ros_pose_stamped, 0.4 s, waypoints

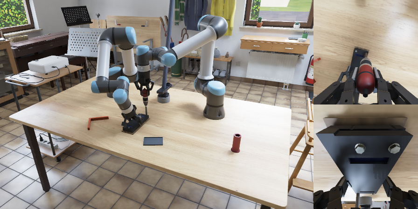R 424 1 32, -50 0 -87, 0 -100 0, 72. L 320 23 201, -1 1 -100, -26 96 1, 34. Camera 1565 768 819, -79 -42 -44, -46 89 -2
right_pose: {position: {x: 0.4240, y: 0.0008, z: 0.0320}, orientation: {x: 0.966, y: 0.002, z: -0.258, w: 0.001}}
right_gripper: {position: 0.0715}
left_pose: {position: {x: 0.3197, y: 0.0227, z: 0.2013}, orientation: {x: 0.133, y: -0.991, z: -0.007, w: 0.002}}
left_gripper: {position: 0.0338}

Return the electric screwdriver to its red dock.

right_pose: {position: {x: 0.4238, y: 0.0009, z: 0.0320}, orientation: {x: 0.966, y: 0.000, z: -0.258, w: 0.001}}
right_gripper: {position: 0.0604}
left_pose: {position: {x: 0.3197, y: 0.0232, z: 0.1982}, orientation: {x: 0.132, y: -0.991, z: -0.005, w: -0.001}}
left_gripper: {position: 0.0240}
